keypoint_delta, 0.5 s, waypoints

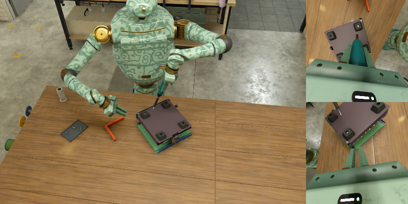R -200 1218 1051, 71 70 5, 1 6 -100, 13. L 24 1067 1098, -32 95 -3, 0 3 100, 31. Base. Camera 1385, -2 73 68, 100 3 0

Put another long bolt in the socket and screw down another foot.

R410519512451540496441544498 L488505562590512493551514522
